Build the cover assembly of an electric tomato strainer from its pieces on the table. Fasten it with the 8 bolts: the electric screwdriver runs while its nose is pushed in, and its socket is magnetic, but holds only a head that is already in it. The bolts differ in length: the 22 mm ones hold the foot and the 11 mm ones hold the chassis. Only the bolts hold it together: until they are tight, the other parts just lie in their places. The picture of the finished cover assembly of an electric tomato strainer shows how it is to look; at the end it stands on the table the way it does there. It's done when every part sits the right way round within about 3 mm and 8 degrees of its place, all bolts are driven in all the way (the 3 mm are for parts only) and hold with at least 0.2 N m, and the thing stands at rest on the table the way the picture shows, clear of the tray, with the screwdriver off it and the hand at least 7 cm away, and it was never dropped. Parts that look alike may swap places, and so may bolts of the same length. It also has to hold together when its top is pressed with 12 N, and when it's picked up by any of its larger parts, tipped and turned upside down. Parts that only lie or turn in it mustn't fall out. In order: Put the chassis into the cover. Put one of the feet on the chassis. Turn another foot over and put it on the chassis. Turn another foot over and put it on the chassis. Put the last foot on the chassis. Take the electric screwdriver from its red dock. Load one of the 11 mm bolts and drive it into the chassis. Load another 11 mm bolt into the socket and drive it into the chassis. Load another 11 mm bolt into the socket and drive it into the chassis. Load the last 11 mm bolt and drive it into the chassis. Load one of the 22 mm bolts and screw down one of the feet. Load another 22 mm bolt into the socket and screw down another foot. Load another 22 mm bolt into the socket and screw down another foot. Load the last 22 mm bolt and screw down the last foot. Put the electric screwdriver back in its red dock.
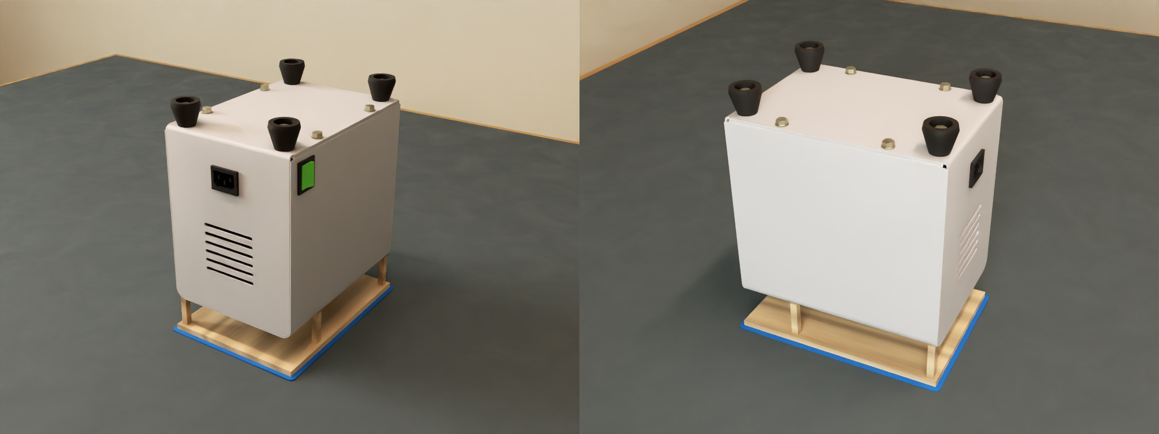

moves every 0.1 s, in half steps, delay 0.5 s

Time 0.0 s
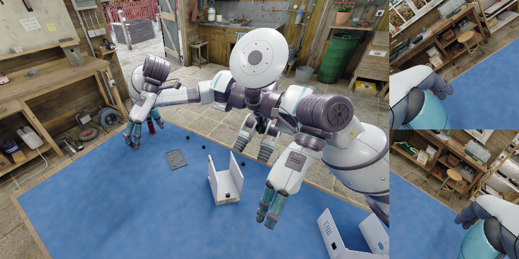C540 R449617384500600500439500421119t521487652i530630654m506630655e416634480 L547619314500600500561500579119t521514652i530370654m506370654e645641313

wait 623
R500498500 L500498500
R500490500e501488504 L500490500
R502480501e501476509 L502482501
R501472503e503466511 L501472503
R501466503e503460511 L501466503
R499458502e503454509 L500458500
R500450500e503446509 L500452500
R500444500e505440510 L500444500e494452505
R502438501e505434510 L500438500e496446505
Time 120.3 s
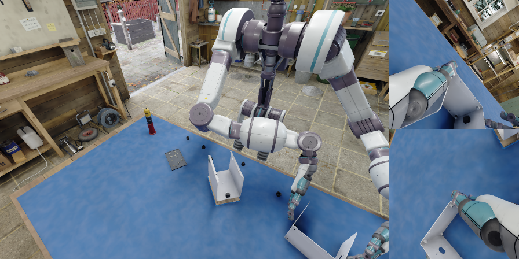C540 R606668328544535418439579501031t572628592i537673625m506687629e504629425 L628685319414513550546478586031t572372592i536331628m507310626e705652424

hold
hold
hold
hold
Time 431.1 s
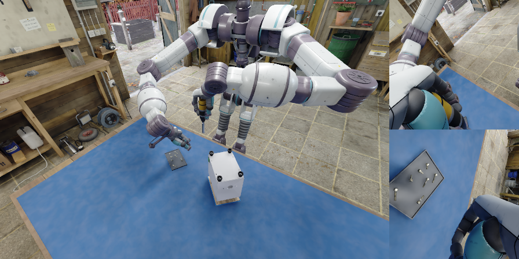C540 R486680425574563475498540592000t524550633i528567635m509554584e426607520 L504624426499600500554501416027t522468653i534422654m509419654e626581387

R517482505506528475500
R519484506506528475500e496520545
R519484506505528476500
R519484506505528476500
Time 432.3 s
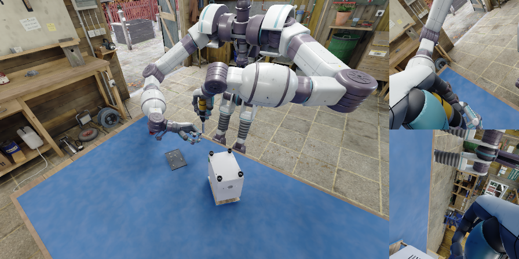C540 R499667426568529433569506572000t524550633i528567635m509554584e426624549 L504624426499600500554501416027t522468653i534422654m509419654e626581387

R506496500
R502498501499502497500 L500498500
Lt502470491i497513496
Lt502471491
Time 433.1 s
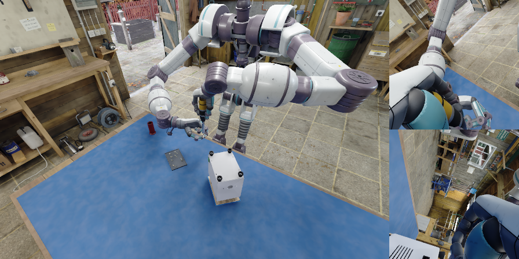C540 R504663426555520419583488554000t524550633i528567635m509554584e429630561 L504624426499600500554501416027t522468653i535422655m509419654e625581387

Lt503471491i498513496m499517493
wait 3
Lt502471491
hold
Lm499516493
hold
hold
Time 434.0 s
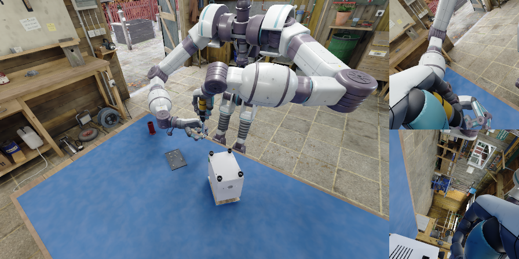C540 R504663426555520419583488554000t524550633i528567635m509554584e429630561 L504624426499600500554501416027t522468653i534422655m509419654e625581387

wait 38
Lt502472491
hold
hold
Lt502471491
hold
hold
hold
hold
hold
hold
hold
L501500503
L501504504
L501508504
L501508504
L501508504
L501508503
L502510501
L502510501
L500508500
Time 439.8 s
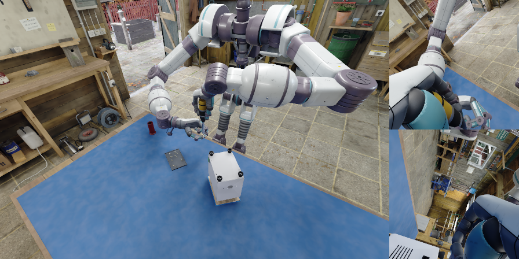C540 R504663426555520419583488554000t524550633i528567635m509554584e429630561 L505626427499600500554500416027t522468653i534422655m509419654e626582387

L498504499
L497502501i497513495
L499502502
L499502502
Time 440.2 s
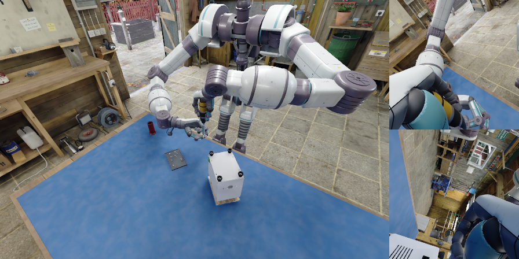C540 R504663426555520419583488554000t524550633i528567635m509554584e429630561 L505628428499600500554501416027t522468653i534422655m509419654e626583387

L500502500t503470491i497514496m499517493
L500502500t503468489i497515495m499518492
Lt503467489
L499500502
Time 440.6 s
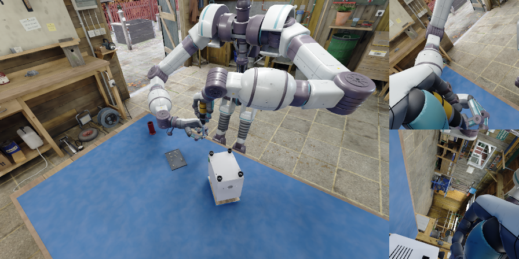C540 R504663426555520419583488554000t524550633i528567635m509554584e429630561 L505629428499600500554501416027t522468653i534422655m509419654e626583388

L499502502
L499502502
L500496500
hold
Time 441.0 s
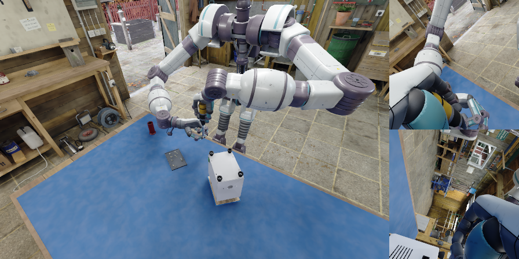C540 R504663426555520419583488554000t524550633i528567635m509554584e429630561 L504630428499600500554501416027t522468653i533421655m509419654e626584388

Lt502468489
hold
Ri501496497m500500499
Rt500503499i501495497m500501498
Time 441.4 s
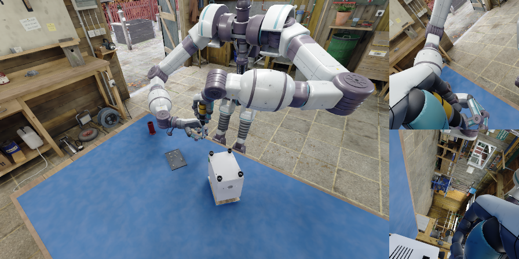C540 R504663426555520419583488554000t525550633i528567635m509554584e429630561 L504631428499600500554500416027t522468653i533421654m509419654e626584388

Rm500501497
hold
Rm500500498
hold
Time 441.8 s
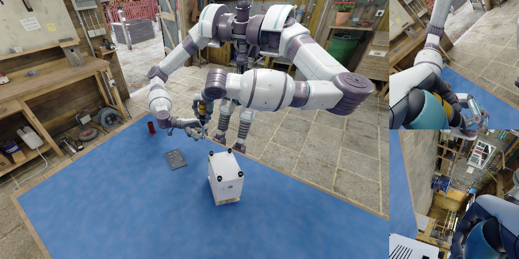C540 R504663426555520419583488554000t525550633i528567635m509554584e429630561 L504630428499600500554501416027t522468653i533421654m509419654e626584388

hold
hold
hold
hold
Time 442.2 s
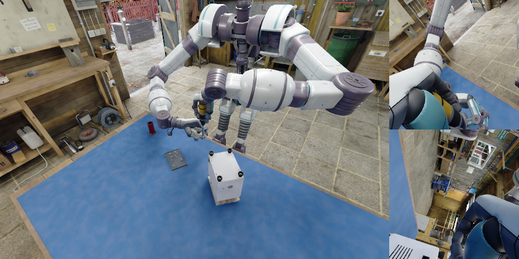C540 R504663426555520419583488554000t525550633i528567635m509555580e429630561 L504630428499600500554501416027t522468653i533421654m509419654e626584388

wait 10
Lt502468489
hold
hold
hold
hold
hold
hold
hold
hold
Lt502468489i498515495
hold
L502498501
L504500499
L504500501
L499500504
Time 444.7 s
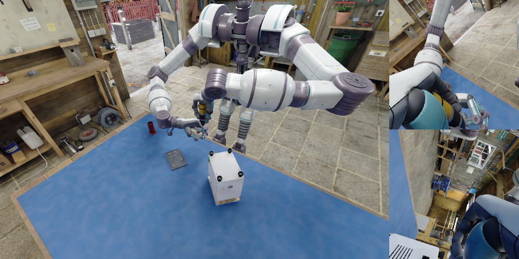C540 R504663426555520419583488554000t525550633i528567635m509555580e429630561 L504630428499600500554501416027t522468653i533421654m509419654e626584388

Rt500502499i501497498m500500501 L497500503
Rm500500502 L494500500
Rm500500503 L497500497
L499500496
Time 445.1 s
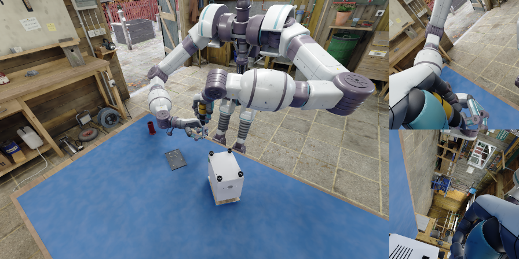C540 R504663426555520419583488554000t525550633i528567635m509555580e429630561 L505631428499600500554501416027t522467653i533422654m509419654e626584388

Rm500499502 L503498497
L506498502
L505500504500492500500
L501500504500482500500
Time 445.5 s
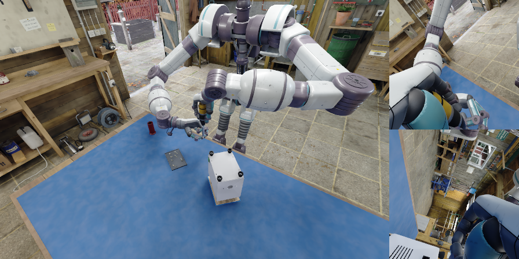C540 R504663426555520419583488554000t525550633i528567635m509555581e429630561 L504631428499600500554500416027t522467653i533422654m509419654e625584388

L497500503500476500500
L496498501500474500500
L499500497500474500500
L501500498500474500500
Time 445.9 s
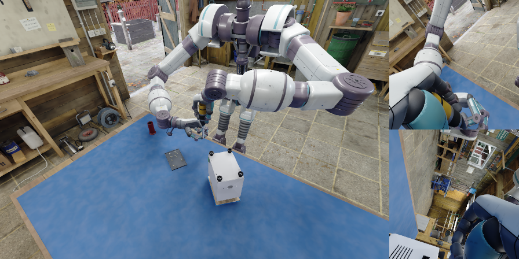C540 R504663426555520419583488554000t525550633i528567635m509554583e429630561 L505631428499600500554501416027t522467653i533422654m509419654e626584388

L502500501499474502500
Ri500496498 L502498501499476502500
Rt499503499m500501499 L504498501502476501500
Ri501495497m500501498 L499500502502474501500
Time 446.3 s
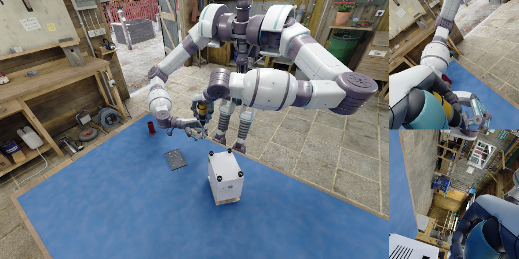C540 R504663426555520419583488554000t525550633i528567635m509554584e429630561 L504631428500600499568500427027t521467653i533422654m509419654e630584388

Rt500502499i501497498 L499500504500474500500
L497500501500474500500
Rm500500501 L498500499499476502500
L501500498499476502500
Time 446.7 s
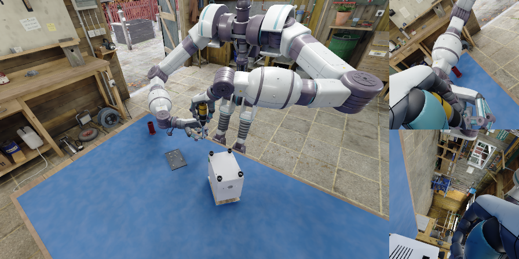C540 R504663426555520419583488554000t525550633i528567635m509554584e429630561 L504631428499600499579500439027t521467653i533422654m509419654e634583389

Rm500499502 L503500499500474500500
L502500501500474500500
L501500503500474500500
L501500504500476500500
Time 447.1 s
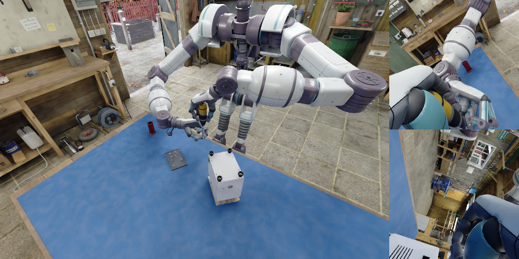C540 R504663426555520419583488554000t525550633i528567635m509555582e429630561 L504631428499600500591501458027t521467653i533422654m509419654e637583390

L497500501500476500500
L498498499500474500500
L498498499500474500500
L499498497499474502500
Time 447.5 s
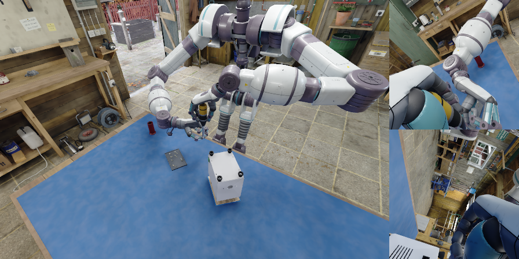C540 R504663426555520419583488554000t525550633i528567635m509554584e429630561 L504631428499600500596501474027t521467653i533422654m509419654e639583390

L502500501500476500500
L502500501500476500500
L501500503498482499500
hold
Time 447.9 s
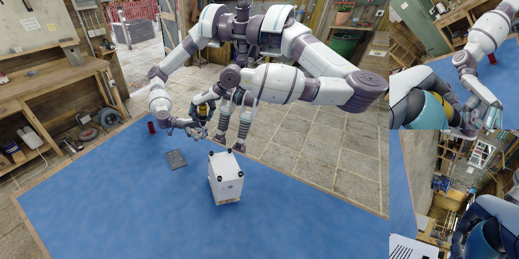C540 R504663426555520419583488554000t525550633i528567635m509554584e429630561 L504632428499600500600501492027t521467653i533422654m509419654e639585391

L499500502t502469490
L498502499
hold
L500500500
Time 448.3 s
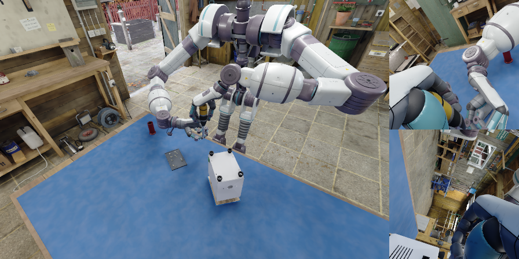C540 R504663426555520419583488554000t525550633i528567635m509554584e429630561 L504632428499600501599501513027t521467653i533422654m509419654e638587391

hold
Lm500517493
Le483680562
hold
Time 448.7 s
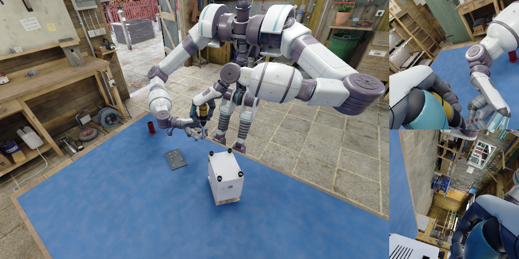C540 R504663426555520419583488554000t525550633i528567635m509554584e429630561 L504632428499600500599501515027t521468653i533422654m509419654e638587391

Lt503470490
Li498514495
hold
hold
R499504502 L499502502500500500500
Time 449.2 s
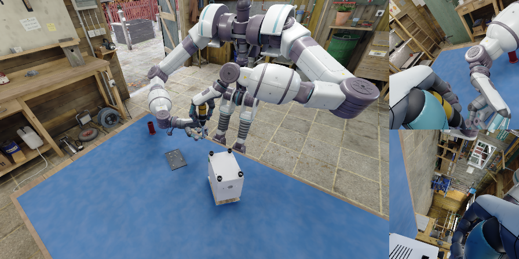C540 R504662426555519419583488554000t525550633i528567635m509554584e429630561 L503631429499600499599501513027t521467653i534422654m509419654e637592392

R499508502 Lt504469490
R498512499m500501499 L500498500
R501518498
R500524500m500501498
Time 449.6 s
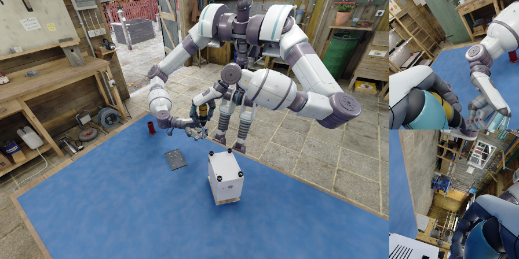C540 R504663426555520419583488554000t525550633i528567635m509554584e429630561 L504632428499600500599501514027t521468653i534422654m510419654e636609399

R499526502
R500520500t500502499i500499500
R502510501m500500499
hold
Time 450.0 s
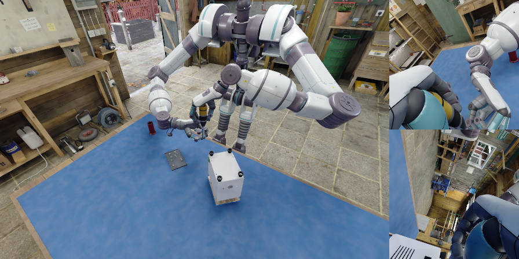C540 R504665426555520419583488554000t524550633i528567635m509555583e430631561 L504632428499600500599501514027t521468653i534422654m510419654e636610399

hold
hold
hold
Lt504469490
